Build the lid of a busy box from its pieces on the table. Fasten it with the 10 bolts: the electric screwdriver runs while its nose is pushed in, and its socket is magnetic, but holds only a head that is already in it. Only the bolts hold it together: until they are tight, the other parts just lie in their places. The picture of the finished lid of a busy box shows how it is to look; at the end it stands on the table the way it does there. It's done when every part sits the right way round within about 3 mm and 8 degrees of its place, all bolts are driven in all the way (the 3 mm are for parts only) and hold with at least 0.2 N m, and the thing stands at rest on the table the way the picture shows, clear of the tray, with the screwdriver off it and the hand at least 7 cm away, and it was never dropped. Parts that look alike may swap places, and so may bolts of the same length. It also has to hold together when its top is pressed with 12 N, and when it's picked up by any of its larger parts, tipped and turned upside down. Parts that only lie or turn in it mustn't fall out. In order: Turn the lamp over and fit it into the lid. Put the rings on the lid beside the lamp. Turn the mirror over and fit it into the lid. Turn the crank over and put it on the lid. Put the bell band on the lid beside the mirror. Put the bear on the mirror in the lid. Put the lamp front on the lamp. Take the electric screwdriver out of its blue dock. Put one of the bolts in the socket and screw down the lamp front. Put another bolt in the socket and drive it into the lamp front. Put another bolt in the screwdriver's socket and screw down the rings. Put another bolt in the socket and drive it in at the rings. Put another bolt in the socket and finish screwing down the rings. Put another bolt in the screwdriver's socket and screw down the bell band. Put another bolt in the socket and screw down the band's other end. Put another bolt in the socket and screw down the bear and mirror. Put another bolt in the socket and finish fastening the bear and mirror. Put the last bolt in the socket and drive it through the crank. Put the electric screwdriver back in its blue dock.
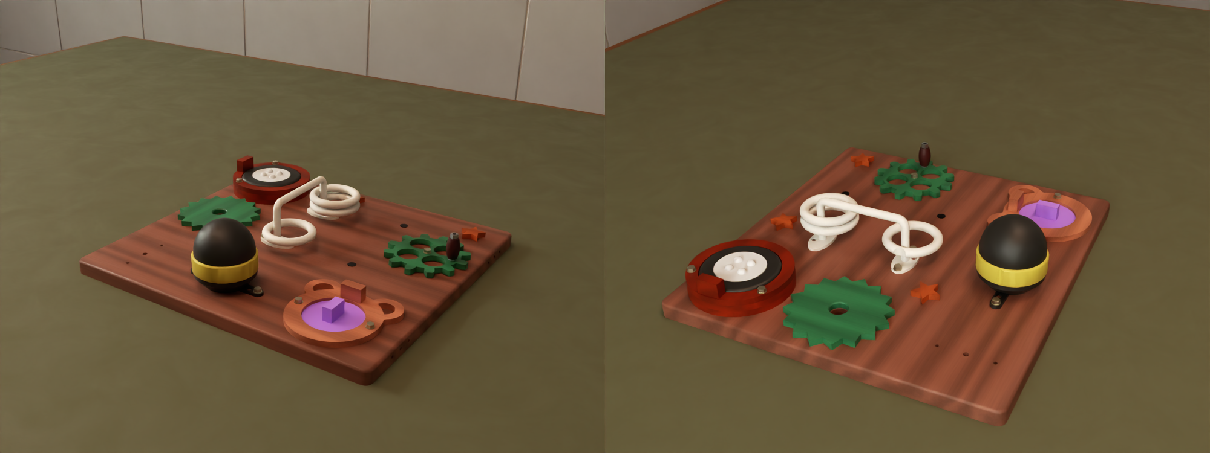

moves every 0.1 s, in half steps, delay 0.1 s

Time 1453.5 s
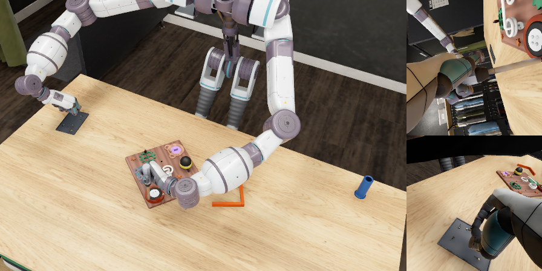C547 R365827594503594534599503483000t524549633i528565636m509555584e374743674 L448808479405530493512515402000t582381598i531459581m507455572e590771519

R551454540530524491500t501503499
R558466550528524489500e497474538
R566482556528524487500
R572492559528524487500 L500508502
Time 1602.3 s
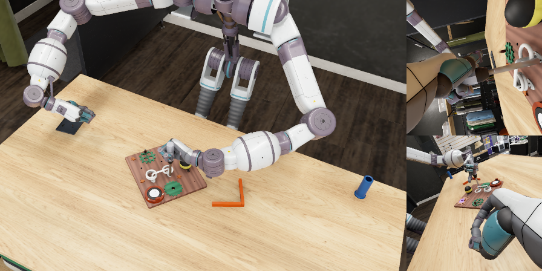C547 R399817575566555551561499421000t524549633i528565635m509555584e372738660 L469811508408532478528517406000t583382598i531458581m507455572e628777532

R582510493523514471500
R582510495523514469500 L500508500
R582510493523514469500
R586510493523514471500e508526494
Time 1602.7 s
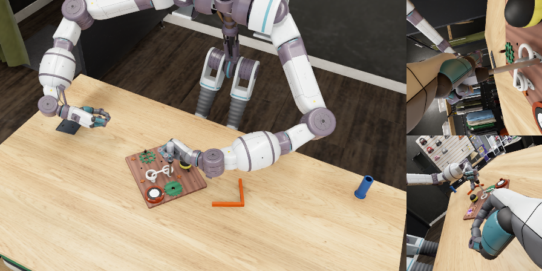C547 R417818573580531551554500416000t524549633i528565635m509555584e374744659 L469812508408532478528517406000t583382598i531458581m507455572e628777532

R586508491523514471500 L502508500
R584508493523514473500
R578510497523512475500
R568506498519512477500
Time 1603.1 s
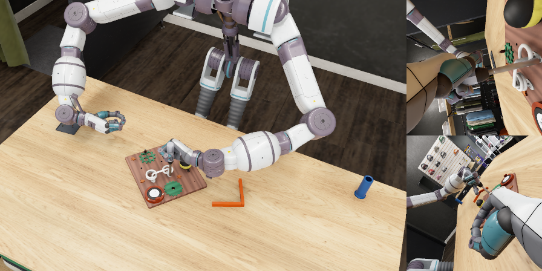C547 R434818572588507547547505412000t524549633i528565635m509555584e376750658 L469812508408532478528517406000t583382598i531458581m507455572e628777532

R554506498515510480500 L500508500
R538504499510508486500
R526502499506504492500
R514500500504502496500
